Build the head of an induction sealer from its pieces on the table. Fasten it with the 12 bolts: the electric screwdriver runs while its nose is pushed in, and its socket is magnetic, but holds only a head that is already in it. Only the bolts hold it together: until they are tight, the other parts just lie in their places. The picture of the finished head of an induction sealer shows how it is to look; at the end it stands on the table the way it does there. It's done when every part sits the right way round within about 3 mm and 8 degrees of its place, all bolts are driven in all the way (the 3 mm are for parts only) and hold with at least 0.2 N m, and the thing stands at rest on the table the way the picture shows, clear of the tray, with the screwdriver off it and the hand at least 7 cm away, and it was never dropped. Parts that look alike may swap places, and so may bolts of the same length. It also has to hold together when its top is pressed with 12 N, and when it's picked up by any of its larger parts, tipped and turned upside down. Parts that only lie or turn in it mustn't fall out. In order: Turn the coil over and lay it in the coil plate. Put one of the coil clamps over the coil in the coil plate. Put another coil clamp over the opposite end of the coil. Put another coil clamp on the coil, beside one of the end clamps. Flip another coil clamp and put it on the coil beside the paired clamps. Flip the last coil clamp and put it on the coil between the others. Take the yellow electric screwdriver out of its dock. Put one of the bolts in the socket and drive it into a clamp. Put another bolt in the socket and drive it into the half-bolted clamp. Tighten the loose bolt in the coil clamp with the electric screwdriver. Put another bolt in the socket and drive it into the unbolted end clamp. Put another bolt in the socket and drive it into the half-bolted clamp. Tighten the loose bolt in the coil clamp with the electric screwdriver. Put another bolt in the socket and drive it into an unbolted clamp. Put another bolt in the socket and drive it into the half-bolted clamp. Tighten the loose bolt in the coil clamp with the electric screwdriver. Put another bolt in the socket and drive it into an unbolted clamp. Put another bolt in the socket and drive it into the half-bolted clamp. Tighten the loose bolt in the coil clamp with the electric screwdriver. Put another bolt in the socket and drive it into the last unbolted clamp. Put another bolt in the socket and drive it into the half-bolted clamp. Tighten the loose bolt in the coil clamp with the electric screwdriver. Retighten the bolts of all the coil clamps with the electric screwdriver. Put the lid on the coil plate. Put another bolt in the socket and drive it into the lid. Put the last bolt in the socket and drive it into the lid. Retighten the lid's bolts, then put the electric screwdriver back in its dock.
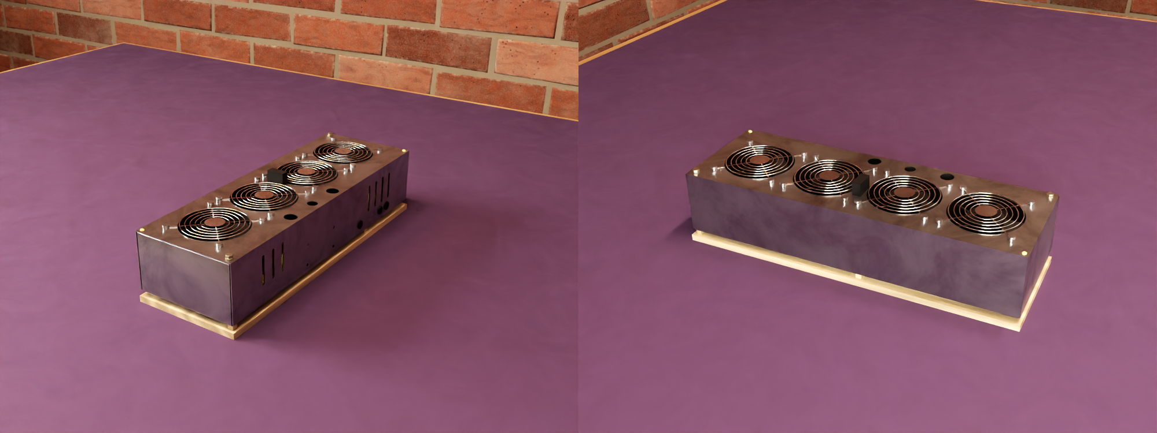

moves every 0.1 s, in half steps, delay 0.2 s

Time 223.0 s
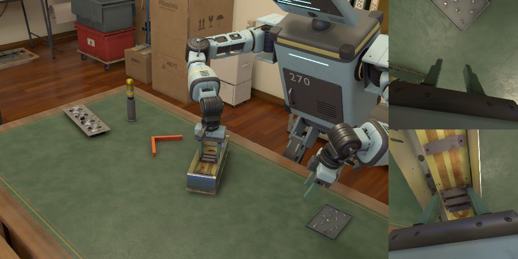C529 R517717596501600502402500522057e503635666 L593697506474595518488515402044e677660527

R500466500 L585526440505442482500
L585524438503442482500
L585524434501442482500
L584522432501442482500
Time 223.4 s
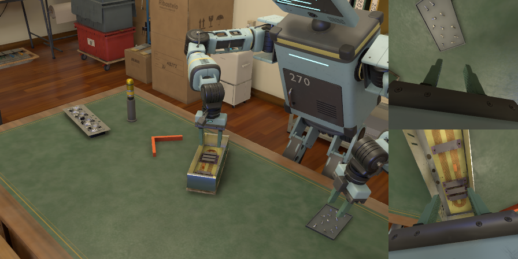C529 R517707596501600502402500522057e503632667 L609702495480597513527518406044e685658527

L584522432501442484500
L585524436499442484500
L587526439497442484500
L583526438495442486500e510492499
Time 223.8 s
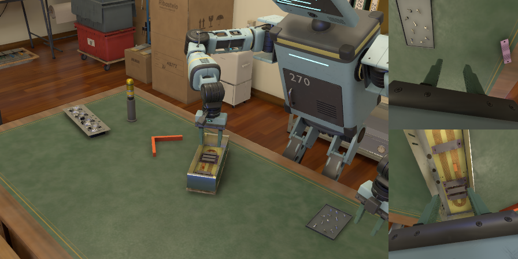C529 R517707596501600502402500522057e503632667 L629708478489599507571513431044e691656528

Re500492498 L575522444495446488500
L564516453495454490500
L545512467496468494500
L528510480496480496500
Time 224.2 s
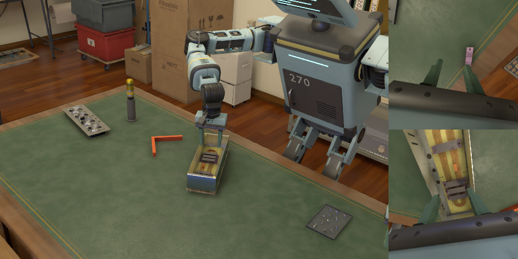C529 R517707596501600502402500522057e503631667 L644713467497600502592504462044e692655527

L513504491
hold
L500500500500500500500
hold
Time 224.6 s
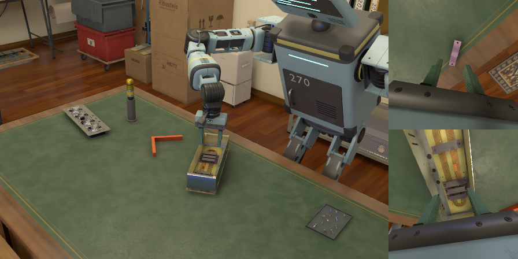C529 R517707595501600502402500522057e503631667 L651715462500600500598500478044e691655527

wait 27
L500502500500500500490
L502524502
L504550506
L504564506
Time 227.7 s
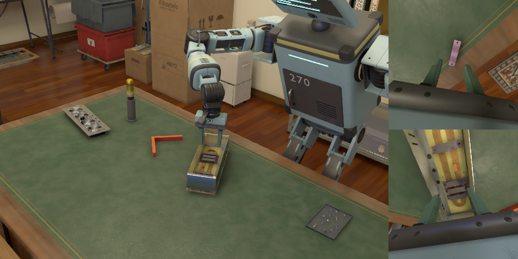C529 R517707596501600502402500522057e503631667 L651715461500600500598500478035e691656527

L502560504
L498544502
L500528500
L500514500
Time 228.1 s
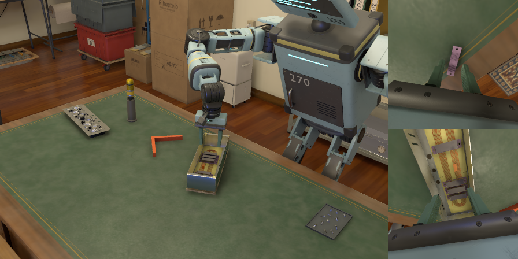C529 R517707595501600502402500522057e503631667 L652727463500600500598500478034e690660528

hold
hold
L500500500500500500475
hold
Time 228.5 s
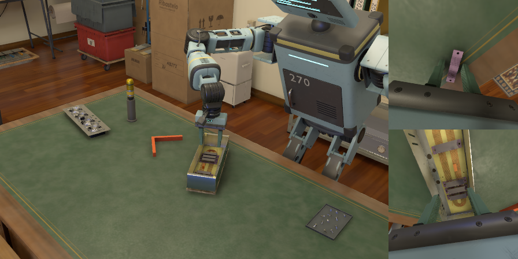C529 R517707595501600502402500522057e503631667 L652731463500600500598500478034e689661529

hold
hold
hold
hold
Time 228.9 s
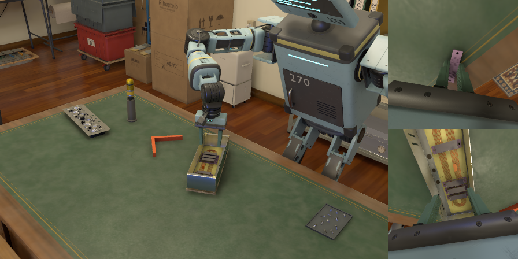C529 R517707595501600502402500522057e503631667 L652731463500600500598500478017e689661529

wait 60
R500500500500502500511 L500496500
R500498494496506496500 L500484500
R501494488493510487500 L500468500
R504488478488518477500 L491456507502494504500
R507484466483526467500 L477452518505488508500
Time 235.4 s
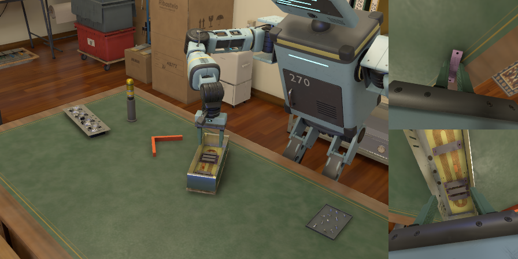C529 R518707595503600500403503525068e503631667 L652728463500600500598500478017e689661529

R507480456479534456500 L457462531511482513500
R510476451478538448500 L441474540517474517500
R510472449480538442500 L426480550522466522500e498502502
R510470449483536440500 L417478560524462524500
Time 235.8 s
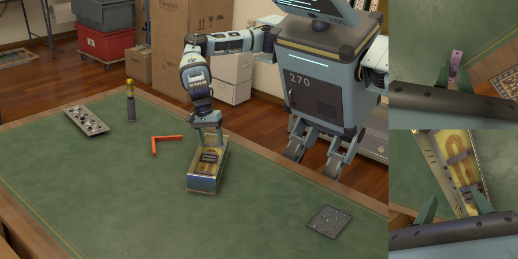C529 R519703587528594483415533542068e502636671 L645719468493600505599508489017e692658529

R508468448487534439500 L413476563528460522500
R508470448491532437500 L411476563532460523500
R506468448493528433500 L409474563532462521500
R504466450493524433500 L411472565535462519500
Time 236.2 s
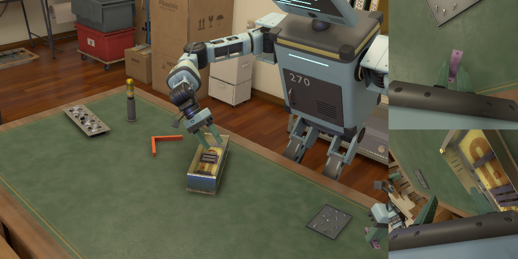C529 R520696576559571461452569554068e502646672 L627714481473595519595523521017e692660529

R504464452495520431500 L409472563537464519500e488516503
R504464452497516432500 L409472559539466517500
R510468451499512438500 L411472559541466515500
R520472451500508446500 L413472559543468515500
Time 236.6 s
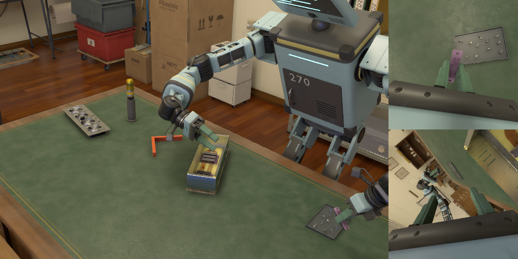C529 R521688564579528446508583555068e509659662 L605707496452581534580524555017e688665530

R536478453501504460500 L415470560543470513500
R546486455500502474500 L415470562545472512500
R541492467499500488500 L413472561545474512500
R526498480 L413470559547476512500
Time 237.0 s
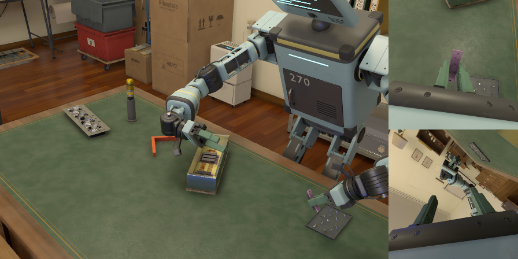C529 R527683553582502443535577553068e518664651 L587701510436563545563508577017e683671532

R511498489500500500500 L415468562549480510500e465528511
R504500496 L415468562550482508500
L415466562550484508500
L415466560552486508500
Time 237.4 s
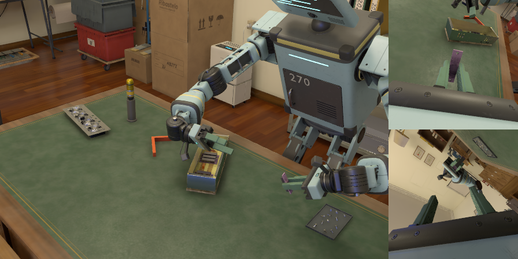C529 R531683550582501443537576553068e520665649 L571696522427543552551485584017e677676534

L415466558554488506500
L419468556552490506500
L428474553546494506500
L440478544540496505500
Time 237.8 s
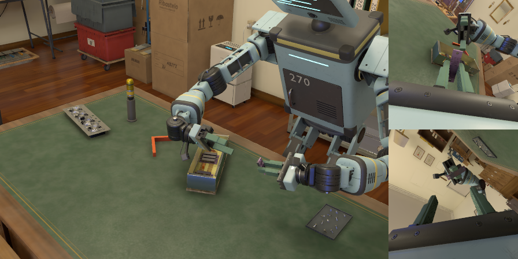C529 R531683551582501443536576553068e520665649 L550687536419515557544451575017e663685540

L457484531528498504500
L473490518516500501500
L487494507508500501500
hold
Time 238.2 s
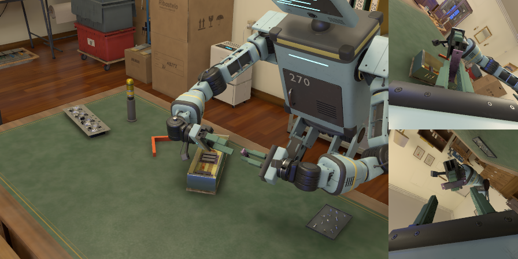C529 R531683551582501443536576553068e520665649 L541684543418501558544437564017e656689545

hold
hold
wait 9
R506500494
R523500484500502502500
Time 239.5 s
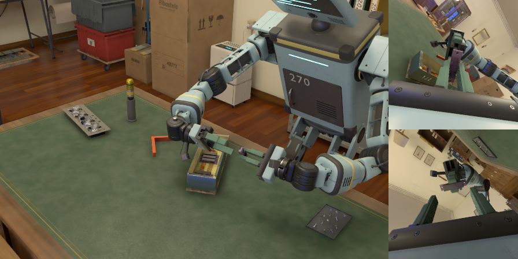C529 R531683551582501443536576553068e520665649 L540684544418500558544436562017e655689545

R538500473502502504500
R540500471
R534500475
R523502484
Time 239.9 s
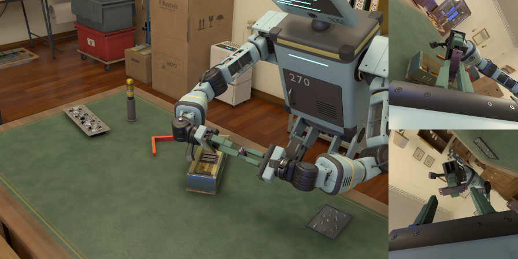C529 R538683546582503442535577554068e521665647 L540683544418500558544436562017e655689545

R513502491
hold
hold
R500500500500500500482
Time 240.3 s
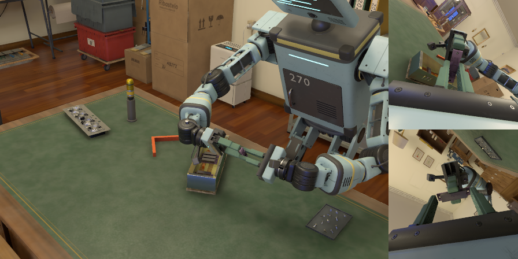C529 R541683543581503442535577554068e523665645 L540684544418500558544436562017e655689545

hold
hold
hold
hold
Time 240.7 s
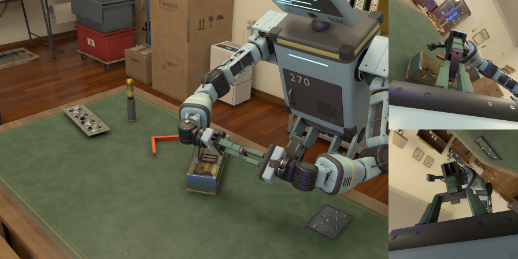C529 R541683543582503442535577554052e523665645 L540683544418500558544436562017e655689545

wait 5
L500502502500500500520
hold
hold
hold
hold
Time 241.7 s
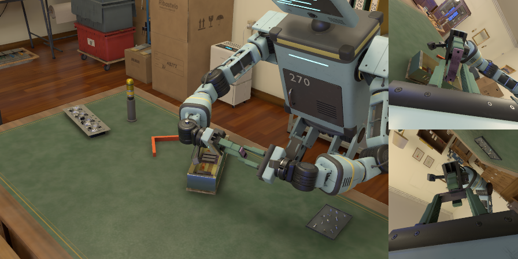C529 R541683543581503442535577554052e523665645 L540684544418499558544436562037e655690546

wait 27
L500500498
L508498495
L519498487
R496500504 L536500477
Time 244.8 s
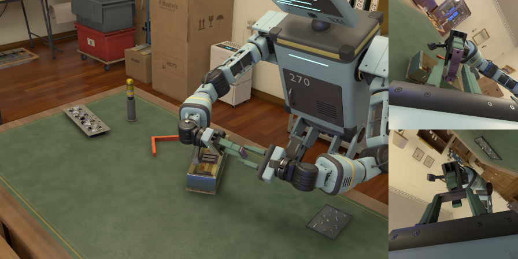C529 R541683543581503442535577554052e523665645 L541683543418500558544436563037e655689545

R487500509 L551498466498500500500
R479504518500500506500 L555500462494500500500
R474508526499500512500 L551502466490500499500
R473514532500498526500 L540504473476502498500
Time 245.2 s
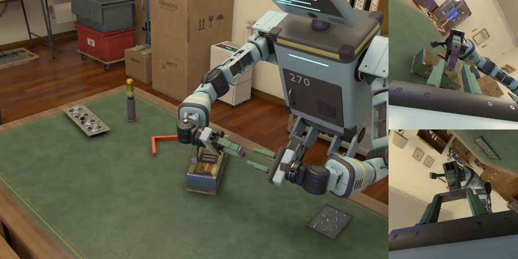C529 R539683545581504442534577554052e521665647 L550683537418501557544437564037e663689543

R477520538501496542500 L530508480458504499500
R478526546499492558500 L525510482442508497500e524462470
R478534554501486566500e452444548 L529514482432512497500
R474536556503482568500 L534514481428518494500
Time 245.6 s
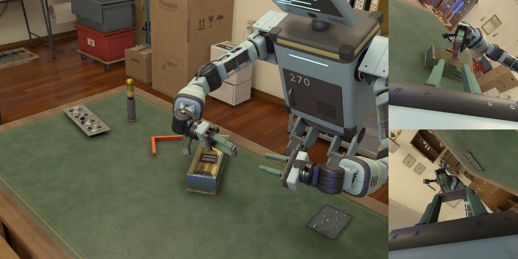C529 R534688554578528445508583555052e513660656 L557685532420518557546457578037e669683538

R472536556505478569500 L534516479426522494500
R470536556507474569500 L534514477428526492500
R468530556509470567500 L534512477431532491500
R469530560511468563500 L534512477433536489500
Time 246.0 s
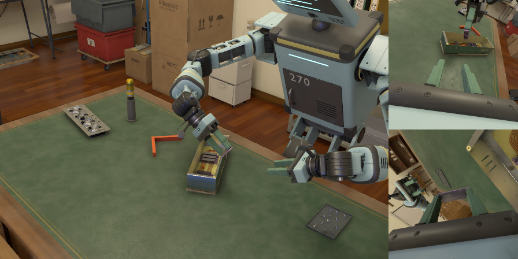C529 R528695566561567458458573555052e505647664 L565688527429550550558501581037e672674533

R469530562513466561500 L536514477437540487500
R469530562517462560500 L536512477439544485500
R467528560522460556500 L536510477443548484500
R470524554524464550500 L532510478451546482500
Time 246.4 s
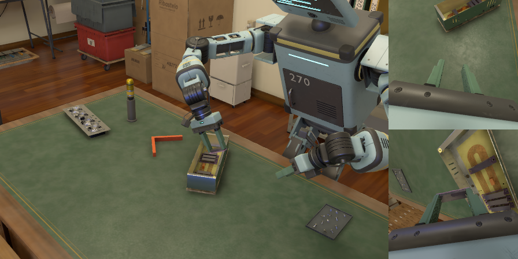C529 R521702579532592479419538544052e503636666 L572691522448577537580529552037e671666529

R472520546523468542500 L528510480459540483500
R481512533518476529500e507474483 L519506485473530488500
R488508521513484517500 L511502493485520493500e494484494
R495502510505492508500 L504500496492510495500
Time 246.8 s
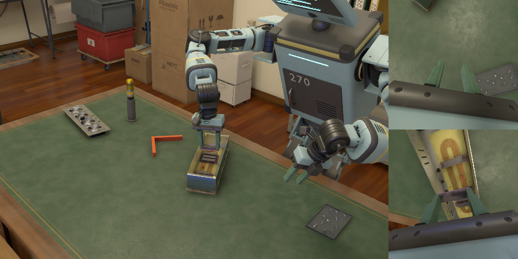C529 R516706589504600499403504526052e505629663 L578693518466591524594531517037e669661526

hold
R502502502
hold
hold
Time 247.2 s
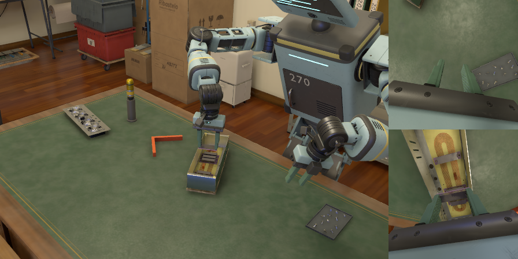C529 R515706590500600501403500522052e505628662 L579693517469592522595529511037e668659526

R500500500
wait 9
R502510500
R502520502
R502534502
R500542500
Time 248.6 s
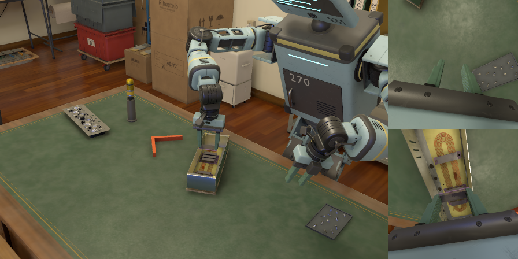C529 R516708590501600501403500522052e505629662 L579693517469592522595529511037e668659526

R500550500
R500552500
R498546502
R496536502
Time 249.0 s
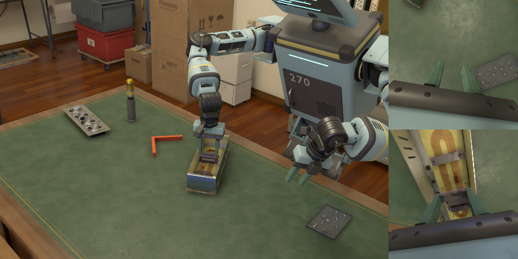C529 R516716590501600501403500523052e505633661 L579693517469592522595529511037e668659526

R498522500
R500514500
R500508500
R500508500
